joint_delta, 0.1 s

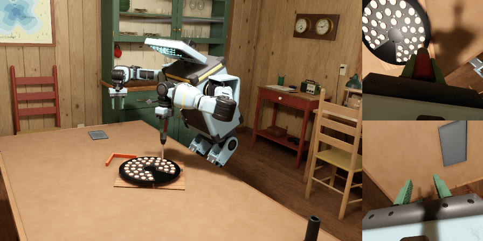R joints 109 69 -76 122 -90 96 -28, 423 -330 171, 0 0 -100, 98 -18 0, 50. L joints 114 57 -78 124 -87 98 7, 418 250 197, 0 0 -100, -87 -50 0, 32. Torso joints 393. Base. Camera 1220 1587 719, -54 -79 -29, -84 54 6

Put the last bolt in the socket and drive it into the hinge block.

R500499500499500500500500 L497504498511488496505468 B500500500
